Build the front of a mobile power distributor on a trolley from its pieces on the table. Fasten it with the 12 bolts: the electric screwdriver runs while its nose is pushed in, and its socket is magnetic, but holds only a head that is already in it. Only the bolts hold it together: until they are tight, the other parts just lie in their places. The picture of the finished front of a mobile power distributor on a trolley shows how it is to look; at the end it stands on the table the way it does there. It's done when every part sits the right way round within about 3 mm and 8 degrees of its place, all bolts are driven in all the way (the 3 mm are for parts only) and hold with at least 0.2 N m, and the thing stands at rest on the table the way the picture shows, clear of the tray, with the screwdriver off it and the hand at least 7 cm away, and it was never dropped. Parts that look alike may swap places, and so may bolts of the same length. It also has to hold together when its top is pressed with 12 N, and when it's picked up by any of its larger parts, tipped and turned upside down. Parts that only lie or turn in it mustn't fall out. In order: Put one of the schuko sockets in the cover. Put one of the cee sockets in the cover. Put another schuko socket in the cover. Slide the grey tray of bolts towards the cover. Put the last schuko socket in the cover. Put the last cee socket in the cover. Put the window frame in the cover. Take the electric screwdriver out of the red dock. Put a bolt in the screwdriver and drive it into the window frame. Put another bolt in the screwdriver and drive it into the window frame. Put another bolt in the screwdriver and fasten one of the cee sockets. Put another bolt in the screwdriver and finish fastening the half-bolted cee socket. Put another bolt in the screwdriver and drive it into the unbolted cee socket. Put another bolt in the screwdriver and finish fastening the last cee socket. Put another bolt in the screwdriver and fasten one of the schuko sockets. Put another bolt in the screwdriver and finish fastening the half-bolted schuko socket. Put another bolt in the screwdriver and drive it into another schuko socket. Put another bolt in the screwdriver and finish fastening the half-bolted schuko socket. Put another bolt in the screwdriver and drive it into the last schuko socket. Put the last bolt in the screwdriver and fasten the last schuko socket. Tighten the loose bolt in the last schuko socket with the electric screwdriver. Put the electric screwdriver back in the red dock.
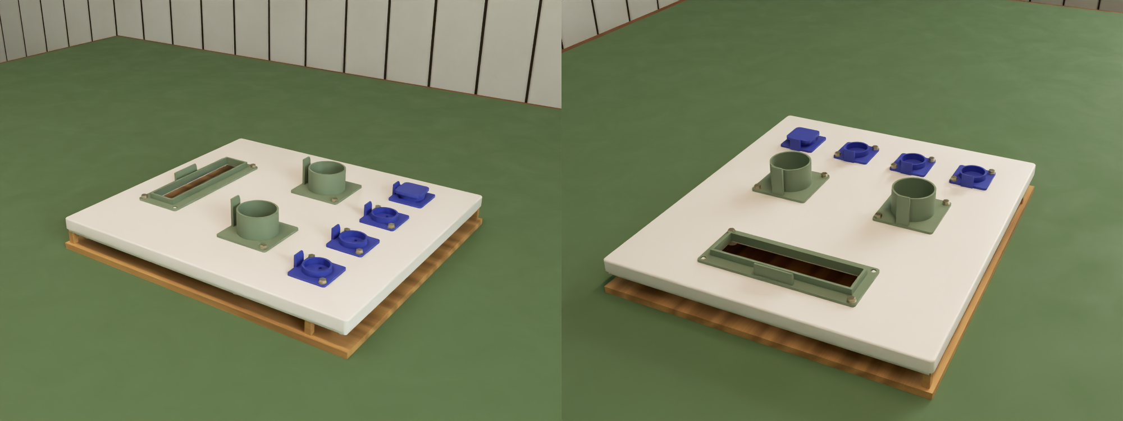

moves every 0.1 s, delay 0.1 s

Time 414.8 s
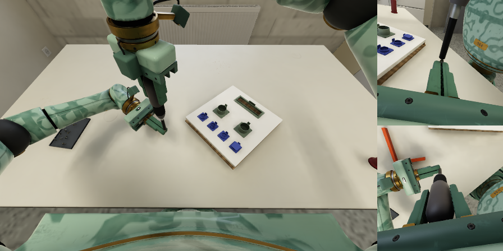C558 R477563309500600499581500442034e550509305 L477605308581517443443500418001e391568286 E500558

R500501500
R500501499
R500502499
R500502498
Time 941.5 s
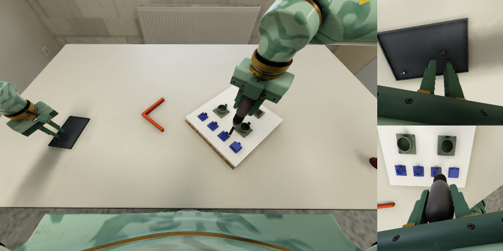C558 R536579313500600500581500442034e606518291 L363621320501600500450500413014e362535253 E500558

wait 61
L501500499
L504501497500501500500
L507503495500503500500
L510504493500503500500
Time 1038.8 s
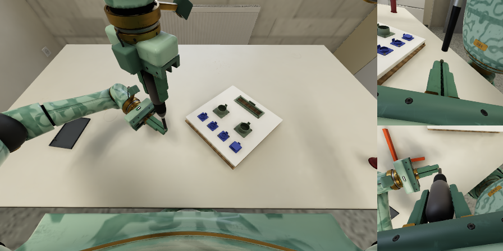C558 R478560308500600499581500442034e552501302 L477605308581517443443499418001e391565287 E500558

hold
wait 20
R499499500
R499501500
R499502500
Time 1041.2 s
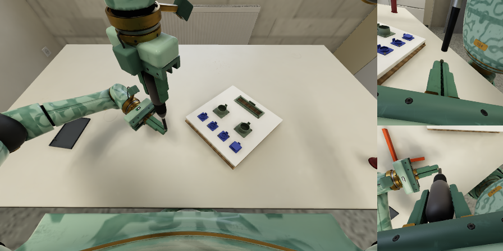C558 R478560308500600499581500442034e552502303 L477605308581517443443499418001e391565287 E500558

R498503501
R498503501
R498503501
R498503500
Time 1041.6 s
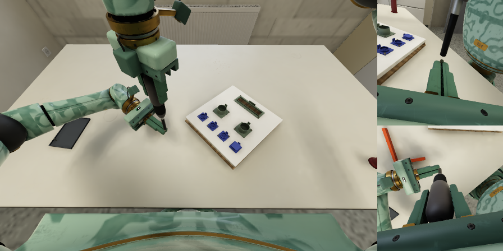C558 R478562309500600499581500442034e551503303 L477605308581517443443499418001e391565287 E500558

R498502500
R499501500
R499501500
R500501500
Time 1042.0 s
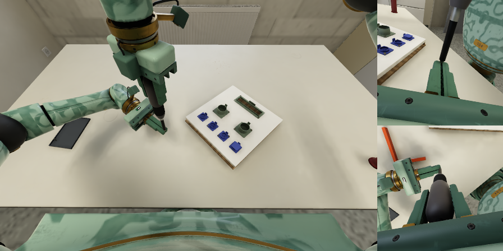C558 R477563309500600499581500442034e550504303 L477605308581517443443499418001e391565287 E500558

R500502500
R500503499
R500503498
R500503498500500500500
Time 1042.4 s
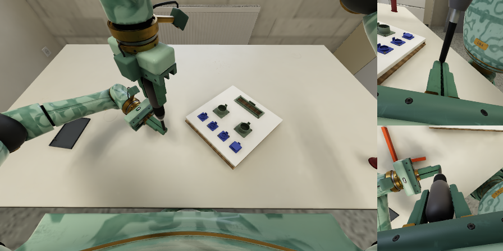C558 R477564309500600499581500442034e550504303 L477605308581517443443499418001e391565287 E500558

R501504499
hold
R501503500
hold
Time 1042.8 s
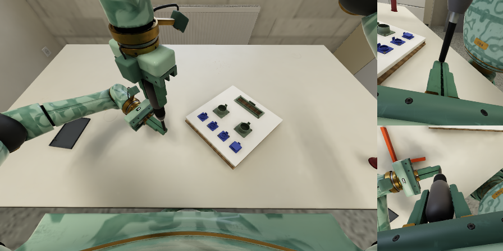C558 R477565309500600499581499442034e550504303 L477605308581517443443499418002e391565287 E500558

L501497499
R500500500
R500497499
R500497499
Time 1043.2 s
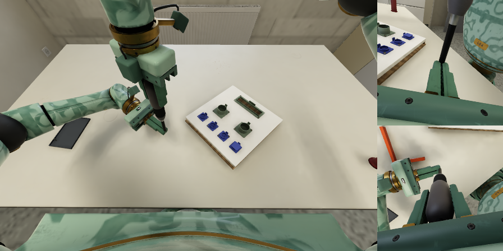C558 R477565309500600498581499442034e550504303 L477605308581518443443499418002e391565287 E500558

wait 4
L500499499
hold
hold
hold
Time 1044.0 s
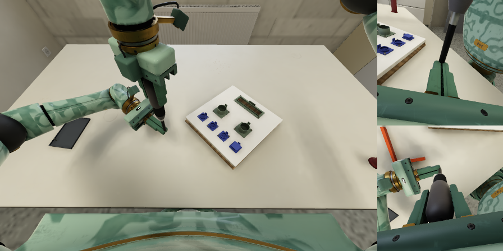C558 R477564309500600499581499442034e550504303 L477605308581517443443499418001e391565287 E500558

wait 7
L500499499500500499520
hold
L500500499500500500500
hold
R500498499
hold
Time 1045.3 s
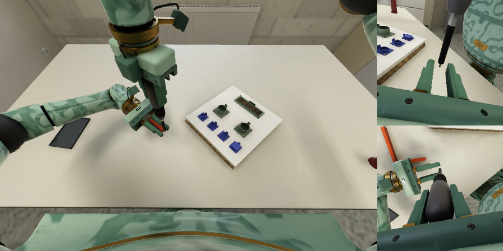C558 R477564309500600499581499442034e550504303 L477605308581517443443499418021e391565287 E500558

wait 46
R500497499
R500494499
R501491500 L500499501
R504490501 L497499504500500502500
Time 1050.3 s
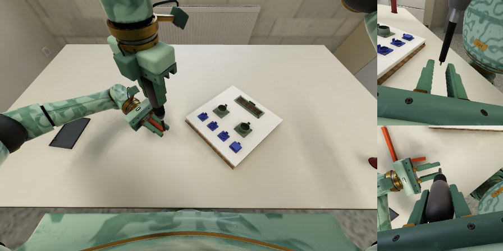C558 R477563309500600499581499442034e550503303 L477605308581517443443499418021e391565287 E500558

R510491502 L497499509501498504493
R519494505 L502501513502494509500
R530498509 L509503517503491514500
R541502512 L518504522504487519500
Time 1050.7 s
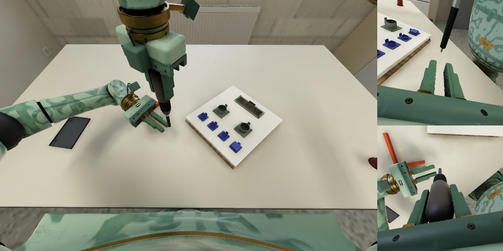C558 R485561312500600499581500442034e558502303 L477605314582528450449495414014e391562289 E500558

R547504515 L525506525505482522500
R550504516 L528507527506478523500e504478512
R551504516 L529508529506475522500
R550508515 L529510529507474519500
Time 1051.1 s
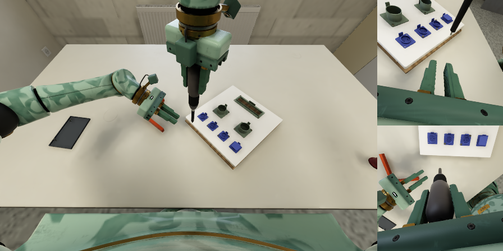C558 R506563319500600499581500442034e577503301 L488608325578558478481490402014e394553294 E500558

R547514514 L526513526508475516500
R540520512 L521515521507479512500
R531523509 L516516514505484507500
R520523505 L509516508504490504500
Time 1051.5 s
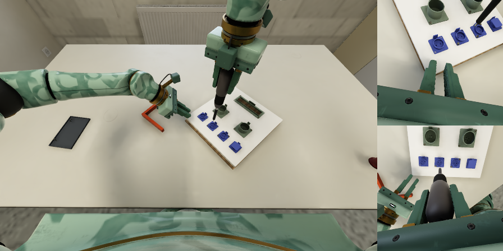C558 R523571324500600499581500442034e591509297 L497614334569572507512497401014e402546301 E500558

R512521503 L504515504503495502500
R505516501 L501512502501498501500
R501511499 L500509500
L499506499
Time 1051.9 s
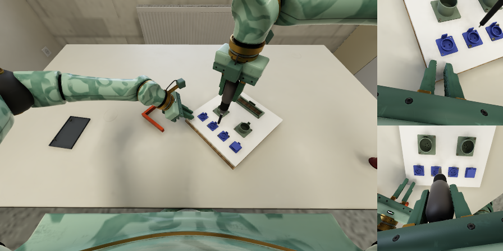C558 R526579325500600499581499442034e594513297 L499619335568573511517500401014e404548302 E500558

R500500499 L499503499
hold
hold
hold
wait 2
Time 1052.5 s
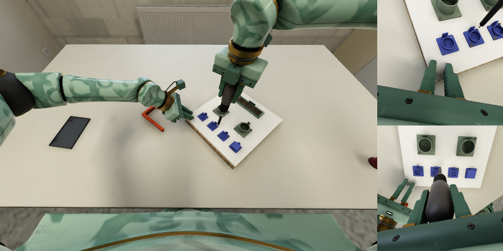C558 R527580325500600499581499442034e594513298 L499620335568573511517500401014e404548302 E500558

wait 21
R500500500
R499501500
R499502499
R500502499
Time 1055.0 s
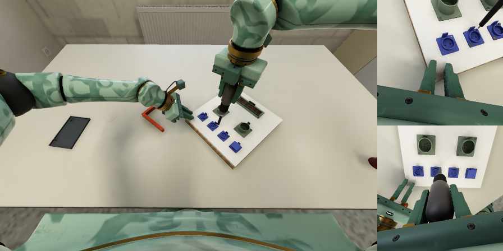C558 R526580325500600499581499442034e594514298 L499620335568573511517500401014e404548302 E500558

R500502499
hold
hold
R500498500
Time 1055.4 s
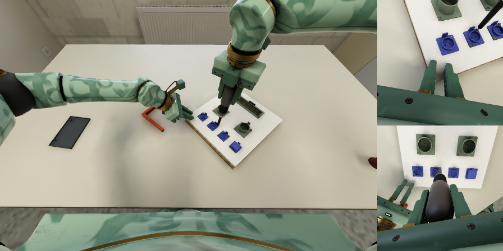C558 R526581325500600499581499442034e594514298 L499620335568573511517500401014e404548302 E500558

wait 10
R500500500
hold
hold
R500500499
hold
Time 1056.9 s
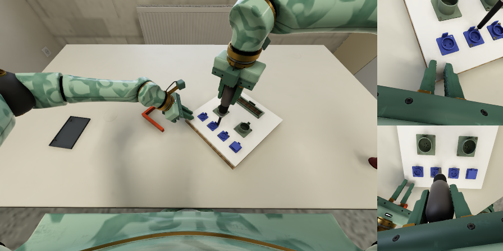C558 R526582325500600499581499442034e594514298 L499620335568573511517500401014e404548302 E500558

R500500500
hold
hold
hold
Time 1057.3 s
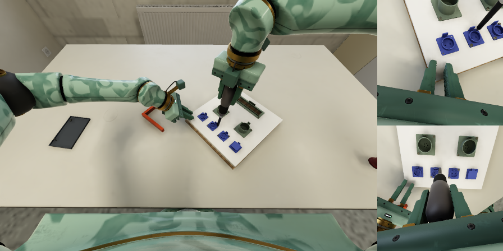C558 R526582325500600499581499442034e594515298 L499620335568573511517500401014e404548302 E500558

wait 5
R499499499
R499500499
R500501499
R500501499
R500501500
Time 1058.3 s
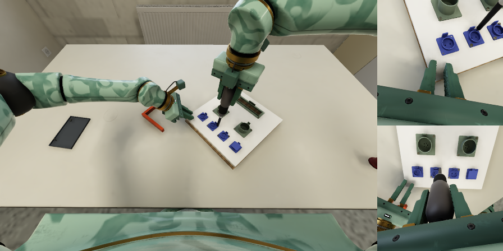C558 R526583325500600499581499442034e594515298 L499620335568573511517500401014e404548302 E500558

R500502500
R500503500
R499505500
R499505500
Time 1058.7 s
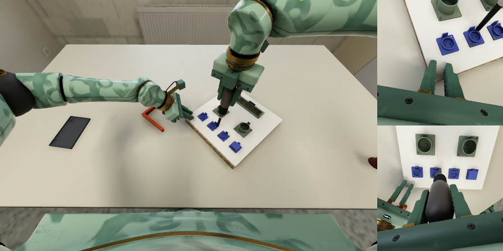C558 R526584325500600499581499442034e594515299 L499620335568573512517500401014e404548302 E500558

R499504499
R500503499
R501503499
hold
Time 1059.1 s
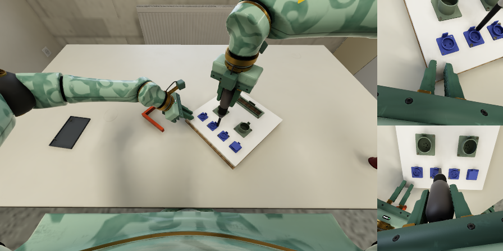C558 R526584325501600499581499442034e594515299 L499620335568573512517500401014e404548302 E500558

R501503500
hold
R500503500
R499502500
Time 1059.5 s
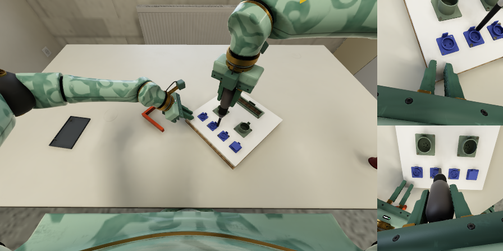C558 R526584325500600499581499442034e594516299 L499620335568573512517500401014e404548302 E500558

hold
hold
R500501500
R500499500
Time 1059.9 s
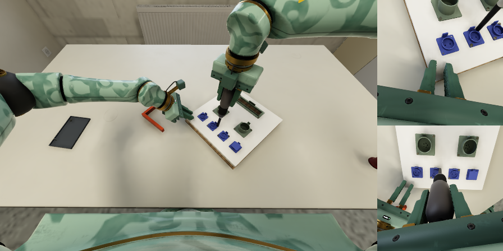C558 R526584325501600499581499442034e594515299 L499620335568573512517500401014e404548302 E500558

hold
hold
hold
hold
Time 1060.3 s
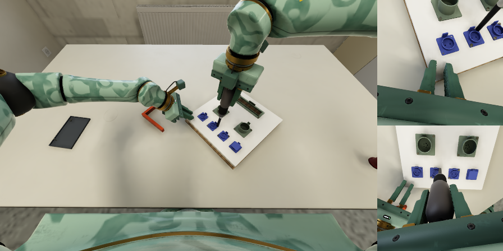C558 R526584325501600499581499442034e594515299 L499620335568573512517500401014e404548302 E500558

hold
hold
hold
L500503499
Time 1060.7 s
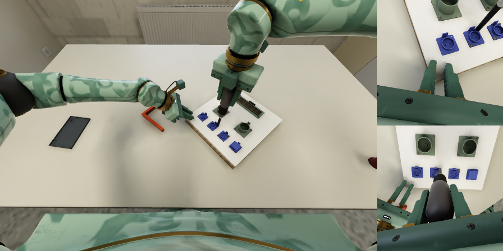C558 R526584325501600499581499442034e594515299 L499620335568573512517500401014e404548302 E500558

R500502499 L500504499
R500503499 L499505499
R500504500 L499506499
hold
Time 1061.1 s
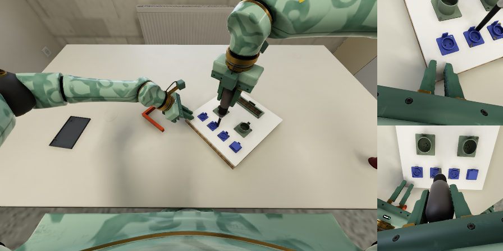C558 R526584325500600500581499442034e594515299 L499620335568572512517500401014e404548302 E500558

R500503500
R500504500
hold
hold
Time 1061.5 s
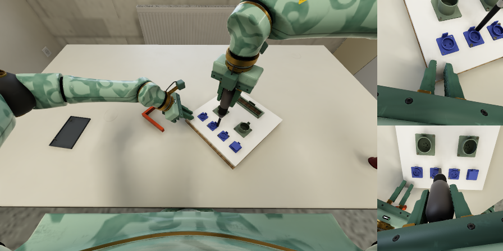C558 R526584325500600499581499442034e594516299 L499620336568572512517500401014e404549302 E500558

R500504500 L500507499
hold
L500506499
R500504500
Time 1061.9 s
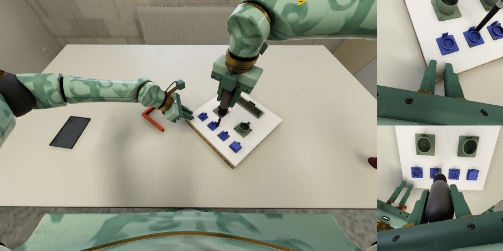C558 R526585325501600500581499442034e594516299 L499620336568572512517500401014e404549302 E500558

hold
R500504500
hold
R500504500
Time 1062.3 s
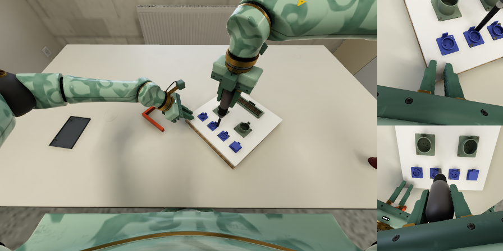C558 R526585325501600499581499442034e594516299 L499620336568572512517500401014e404549302 E500558

hold
R500504500
hold
R500504500
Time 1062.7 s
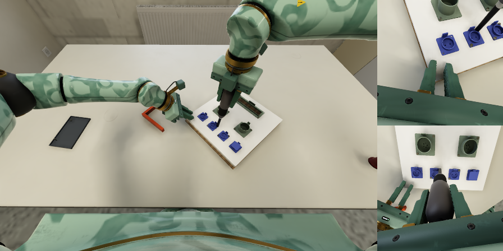C558 R526585325501600500582499443034e594516299 L499620336568572512517500401014e404549302 E500558

hold
hold
Le496525492
hold
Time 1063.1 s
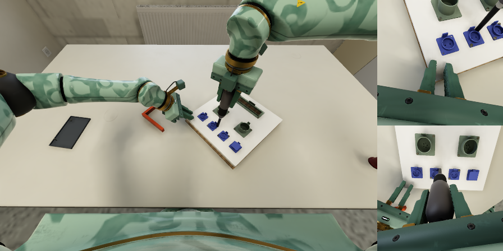C558 R526585325501600500581499442034e594516299 L499620336568572512516500401014e403552301 E500558

hold
hold
hold
hold
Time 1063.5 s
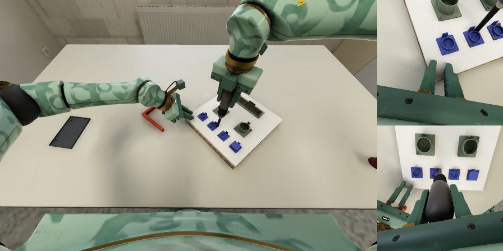C558 R526585325501600500581499442034e594516299 L499620335568572512517500401014e403554300 E500558

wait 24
R500502500
R500500500
R500497500
R500495500
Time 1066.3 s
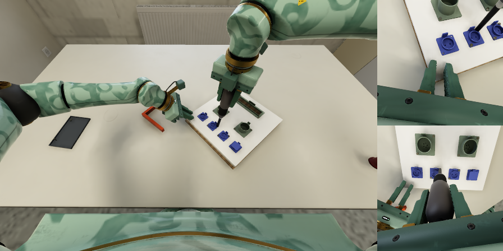C558 R526584325501600500581499442034e594515299 L499619335568572512517500401014e403554300 E500558

R500492500 L499505499
R500489500 L497503499
R500490500 L494498498
R500492500 L490492497499499501495
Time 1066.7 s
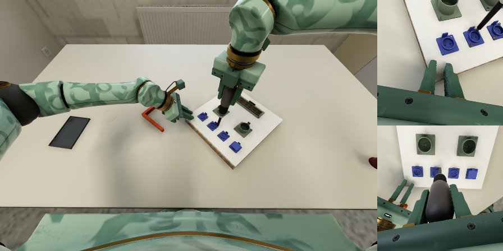C558 R526581325500600499581499442034e594514298 L498619335568572511517500401014e402554299 E500558

R499494500 L484483497498497501500
R500497499 L479478495495495502500
L471476494491490503500
L463476492487485503500
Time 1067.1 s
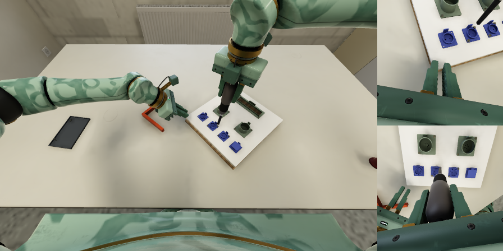C558 R526580325500600499581499442034e594513298 L491612333566575512523495403009e394547296 E500558

L456479491484481504500
L452484490482479505500
L449489490481477505500
L448494490481476506500e475485475
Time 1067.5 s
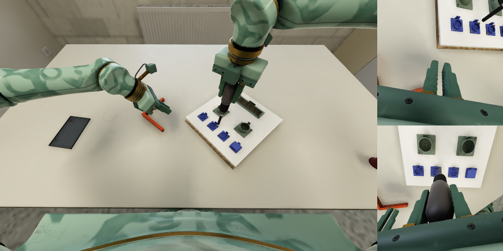C558 R526580325500600499581499442034e594513298 L472603328557581512551476417009e381540287 E500558

L446498489482474506500
L446500488483473506500
L445502489483473507500
L445502489484473507500
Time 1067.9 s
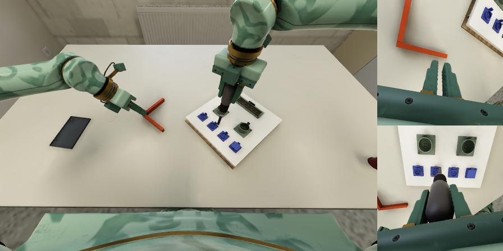C558 R526580325500600499581499442034e594513298 L450602324546588510579464451009e371537275 E500558

L445502488485472507500
L446501488487471507500
L446501489488471508500
L445501489488471508500
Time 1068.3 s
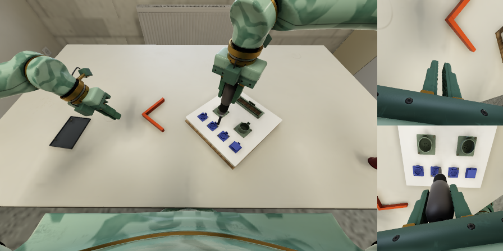C558 R526580325500600499581499442034e594513298 L429601319534594508594467496009e365535262 E500558

L444501489489470507500
L445501489490470508500
L445502489491470508500
L445504489492470508500
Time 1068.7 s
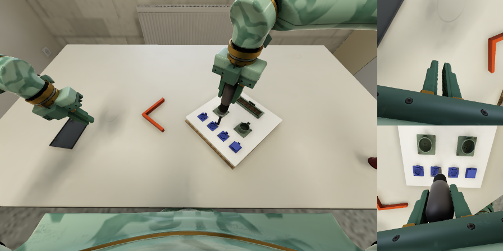C558 R526580325500600499581499442034e594513298 L407601316520598506589479541009e361535251 E500558

L446509489494470508500
L448513490495471508500
L451519491495473508500
L456524491496476507500
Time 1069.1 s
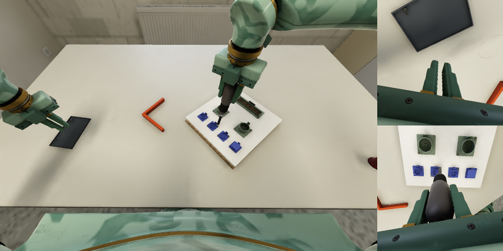C558 R526580325500600499581499442034e594513298 L385606314508600503564492576009e360536245 E500558

L464527492498481506500
L473528494499485505500
L483524496499490504500
L492518498500495502500
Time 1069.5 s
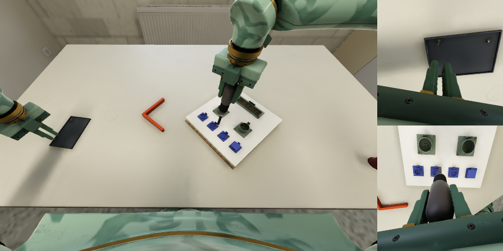C558 R526580325500600499581499442034e594513298 L371618312500600501542500591009e360537245 E500558

L497511499500498501500
hold
hold
hold
